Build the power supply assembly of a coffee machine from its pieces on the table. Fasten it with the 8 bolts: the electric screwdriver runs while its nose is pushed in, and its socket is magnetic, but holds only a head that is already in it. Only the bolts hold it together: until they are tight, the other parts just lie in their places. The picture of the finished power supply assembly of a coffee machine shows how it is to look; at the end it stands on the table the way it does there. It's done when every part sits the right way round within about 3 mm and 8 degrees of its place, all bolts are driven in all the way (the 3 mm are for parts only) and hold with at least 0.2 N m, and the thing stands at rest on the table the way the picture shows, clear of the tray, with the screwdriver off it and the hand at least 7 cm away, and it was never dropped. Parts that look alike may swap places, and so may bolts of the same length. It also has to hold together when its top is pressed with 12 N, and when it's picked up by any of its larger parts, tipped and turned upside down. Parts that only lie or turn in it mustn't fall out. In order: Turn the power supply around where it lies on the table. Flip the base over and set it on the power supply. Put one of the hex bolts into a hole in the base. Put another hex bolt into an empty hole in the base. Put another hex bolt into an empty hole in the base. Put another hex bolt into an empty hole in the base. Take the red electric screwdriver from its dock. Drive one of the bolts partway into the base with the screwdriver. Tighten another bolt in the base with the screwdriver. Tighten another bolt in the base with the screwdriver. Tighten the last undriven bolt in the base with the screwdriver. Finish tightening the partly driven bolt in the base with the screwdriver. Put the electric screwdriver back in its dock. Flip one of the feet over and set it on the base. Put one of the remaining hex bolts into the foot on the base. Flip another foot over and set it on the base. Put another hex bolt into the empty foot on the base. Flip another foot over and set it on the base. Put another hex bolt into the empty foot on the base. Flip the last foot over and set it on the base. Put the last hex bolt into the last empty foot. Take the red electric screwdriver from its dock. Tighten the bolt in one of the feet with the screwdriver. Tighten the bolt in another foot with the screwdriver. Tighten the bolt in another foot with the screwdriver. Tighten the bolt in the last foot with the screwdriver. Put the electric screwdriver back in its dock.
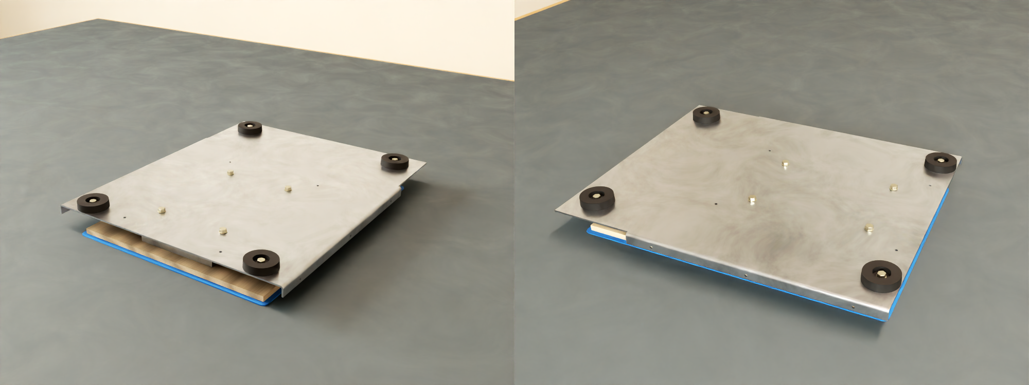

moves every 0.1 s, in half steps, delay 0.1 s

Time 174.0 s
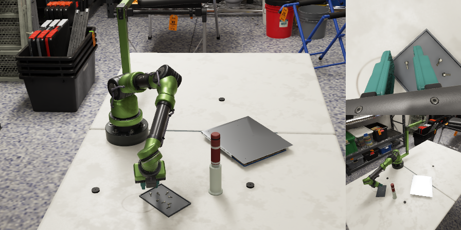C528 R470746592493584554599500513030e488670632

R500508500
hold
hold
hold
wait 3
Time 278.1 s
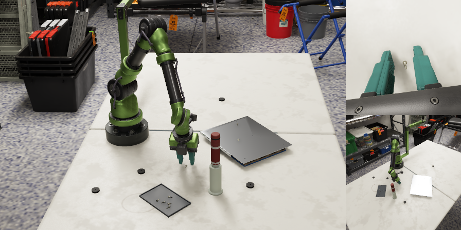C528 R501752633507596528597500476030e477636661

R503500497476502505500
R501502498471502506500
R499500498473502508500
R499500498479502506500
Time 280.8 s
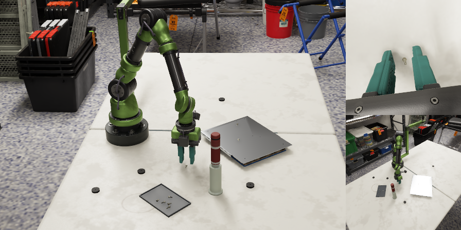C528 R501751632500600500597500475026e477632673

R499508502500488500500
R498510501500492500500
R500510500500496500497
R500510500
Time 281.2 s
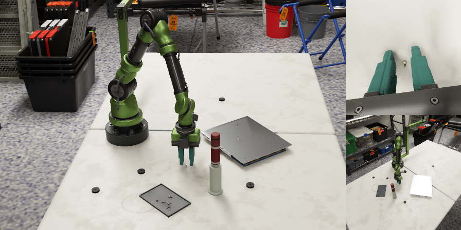C528 R501753632500600500598500481022e478633672

R500506500500500500497
R500504500
R500502500500500500497
hold
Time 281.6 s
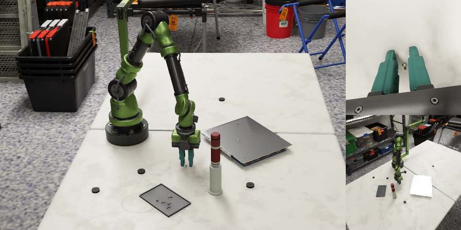C528 R501755632500600500598500482016e479633671

R500500500500500500497
hold
R502500499500500500497
hold
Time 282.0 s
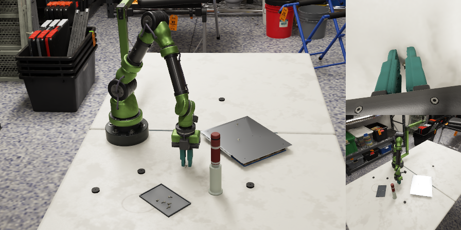C528 R501755632500600500598500482010e479633671

R500500500500500500497
hold
hold
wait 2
R500500500500500500496
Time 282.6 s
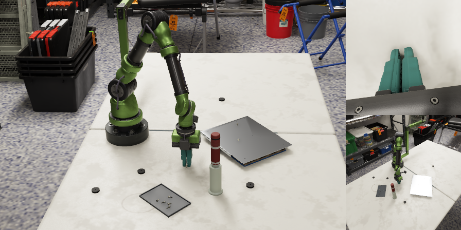C528 R501755632500600500598500482006e479633671

R500500500500500500497
hold
R500500500500500500508
hold
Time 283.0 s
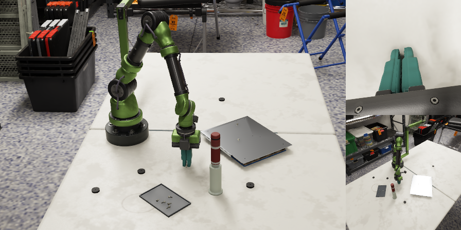C528 R501755632500600500598500482006e479633671

hold
hold
R500500500500500500508
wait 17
R500496500500500500490
R500488500
R503474503502500499500
R511454511508500500500
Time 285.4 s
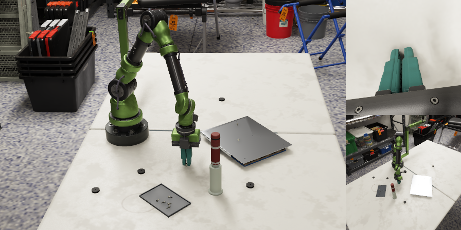C528 R501753633500600500598500482006e478633672

R522438519518500497500
R537430527526500495500
R546426531532500495500
R550426530536500494500
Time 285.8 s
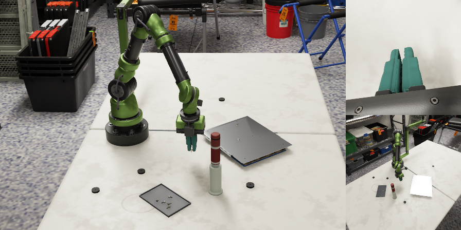C528 R508739637503599515598500482006e472629675

R547434528534500495500
R542448526530500496500
R542464524526500495500
R552480529526500495500
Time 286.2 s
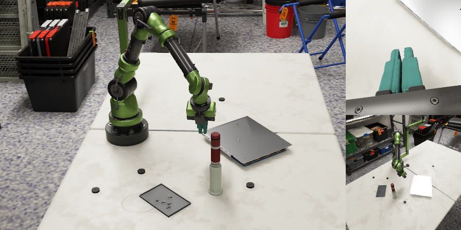C528 R518725643507592538598500482006e472630673

R562492537528500494500
R571496540531500493500
R579496544533500493500
R581494546534500495500
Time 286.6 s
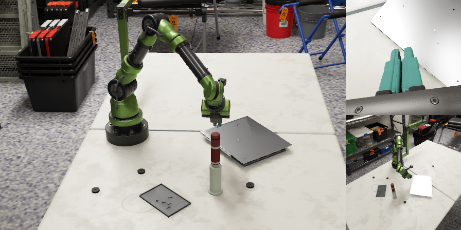C528 R532723651510581558598500483006e479635668

R577494545534500495500
R567498539529500494500
R557506532526500495500
R547520528526502495500
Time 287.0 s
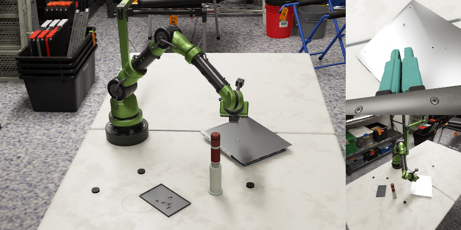C528 R548722660513565575599500483006e490644662

R545534529528502494500
R550548532531500493500
R550552532532500495500
R542548524526500497500
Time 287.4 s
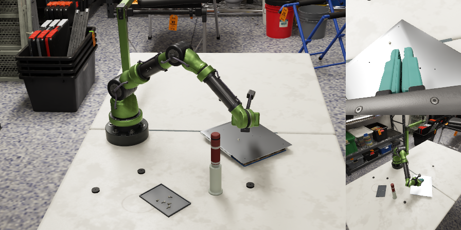C528 R559730667515545588599500483006e498657655

R529540515516500498500
R515536510508500498500
R504532505
R499524502
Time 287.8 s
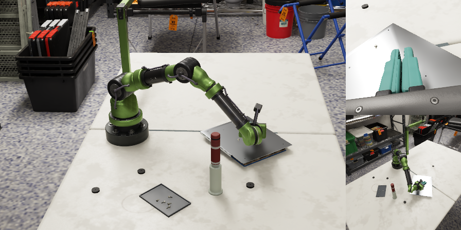C528 R565739670515535592599500484006e505670651

R500514500
R502508499
R502506499
hold
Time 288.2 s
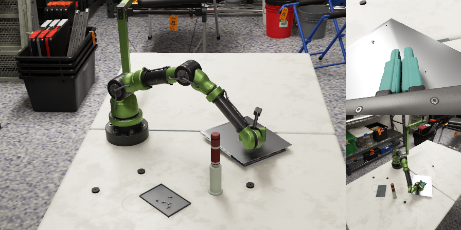C528 R565742670515535592599500484006e505673650

hold
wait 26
R500502500
R501504502
R499504502
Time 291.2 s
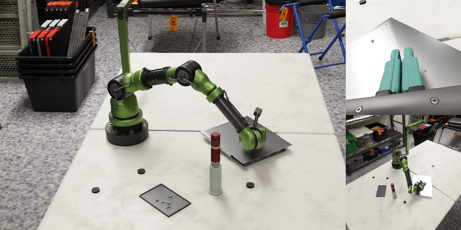C528 R565743670515535592599500484006e506673650

R499504502
hold
R500502500
R502504499
